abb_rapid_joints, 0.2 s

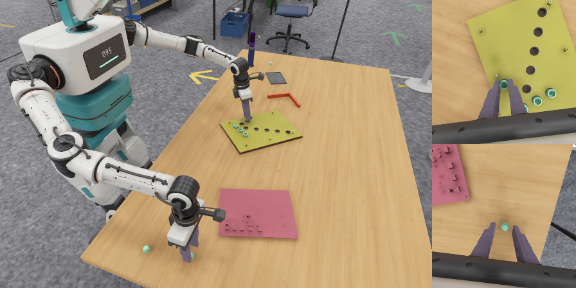R joints 75 33 -76 39 77 -84 6, 612 -379 32, 0 0 -100, 0 -100 0, 40. L joints 63 42 -65 76 59 -86 60, 586 326 40, 18 10 -98, 50 -87 0, 18. Torso joints 329. Base. Camera 824 -743 783, -27 72 -64, 94 35 0
T_ROB_R: MoveAbsJ [74.8,32.6,-75.7,39.3,77.4,-83.9,5.8], vmax, fine, tool0;
T_ROB_R: g_MoveTo 39.8;
T_ROB_L: MoveAbsJ [63.2,41.7,-64.8,76.5,59.1,-85.6,60.3], vmax, fine, tool0;
T_ROB_L: g_MoveTo 18.5;
Set_torso [329.4];
Set_base [0.0,0.0,0.0];

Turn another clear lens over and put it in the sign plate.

T_ROB_R: MoveAbsJ [73.8,32.4,-75.6,38.6,77.2,-82.9,5.2], vmax, fine, tool0;
T_ROB_R: g_MoveTo 29.8;
T_ROB_L: MoveAbsJ [62.8,41.7,-64.9,76.5,58.8,-85.2,60.5], vmax, fine, tool0;
T_ROB_L: g_MoveTo 0.0;
